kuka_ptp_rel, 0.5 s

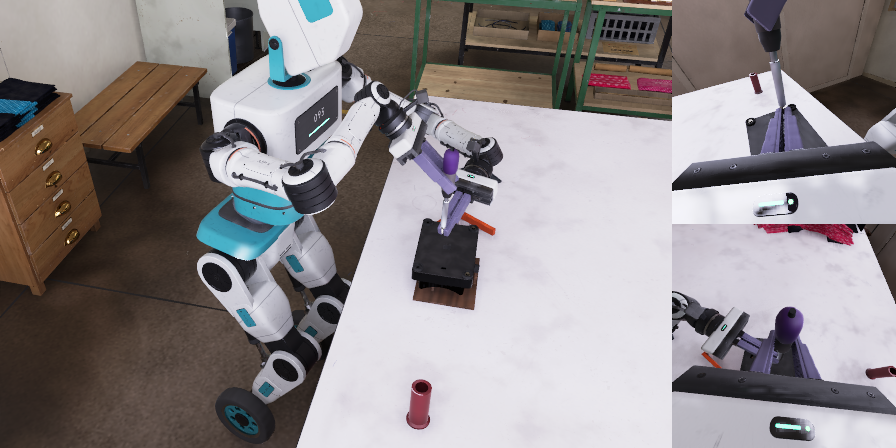R joints 105 24 -81 119 -115 90 -99, 490 -11 1060, 69 17 -70, 23 -97 0, 29. L joints 48 36 -48 88 -62 63 -67, 486 1 921, -6 -94 -33, -100 6 0, 4. Torso joints 299. Base. Camera 853 -1211 1883, -38 70 -61, 88 48 0

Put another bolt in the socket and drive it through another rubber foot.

R: PTP_REL {A1 2.54, A2 -10.64, A3 -2.50, A4 -7.57, A5 0.93, A6 12.47, A7 16.98}
R: GRIP(0.3)
L: PTP_REL {A1 0.02, A2 -0.03, A3 -0.01, A4 0.03, A5 -0.07, A6 -0.02, A7 0.07}
L: GRIP(0.3)
